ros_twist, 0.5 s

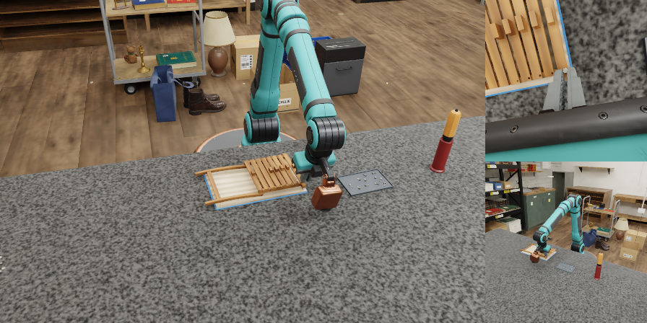R 607 -218 52, -37 10 -92, 28 96 0, 6. Base. Camera 1378 -929 855, -69 43 -58, 53 85 0

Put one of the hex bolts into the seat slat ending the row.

twist: {linear: {x: -0.003, y: -0.001, z: -0.001}, angular: {x: 0.00, y: 0.00, z: 0.00}}
gripper: {position: 0.000}
cmd_vel: {linear: {x: 0.000, y: 0.000}, angular: {z: 0.000}}
